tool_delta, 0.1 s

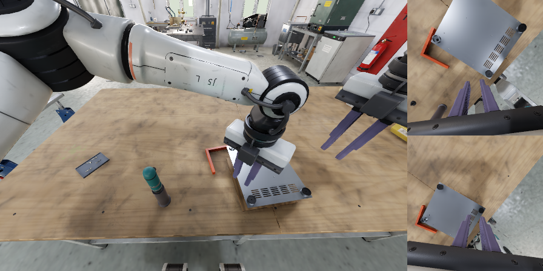R 331 267 217, 0 100 0, 50 0 -87, 24. L 110 356 190, 0 100 0, 76 0 -65, 26. Base. Head 0 45. Camera 536, 0 71 71, 100 0 0

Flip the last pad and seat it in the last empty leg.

R500500500 L495454484500500501500 B500500500
